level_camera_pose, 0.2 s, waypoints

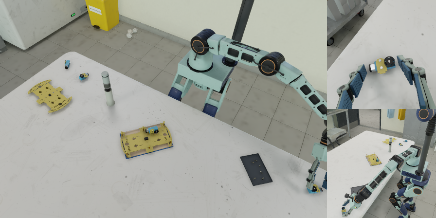R 710 1027 437, -9 77 -63, -97 -22 -12, 76. Base. Camera 1830, 3 77 63, 100 -3 0
R677757359491577437403478488076 B500500500

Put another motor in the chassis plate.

R678759358491577437403479488076
